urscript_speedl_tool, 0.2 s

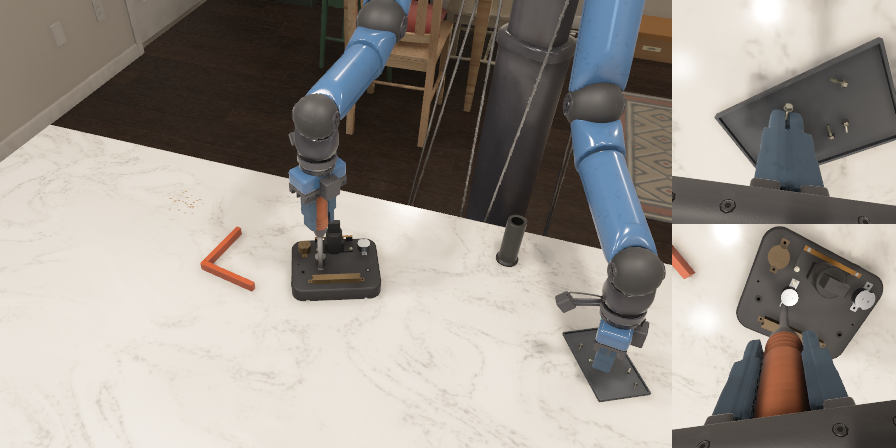R -35 742 828, 0 100 0, 79 0 62, 32. L 471 881 598, 6 100 -5, 49 2 87, 2. Base. Camera 1674, 0 68 74, 100 0 0

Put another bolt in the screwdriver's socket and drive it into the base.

speedl(in_tool([0.000, 0.000, 0.000, 0.00, 0.00, 0.00]), a=5) # right
rq_move(255) # right
speedl(in_tool([0.210, 0.001, -0.037, 0.15, 0.49, 0.17]), a=5) # left
rq_move(255) # left
set_base([0.000, 0.000, 0.00])
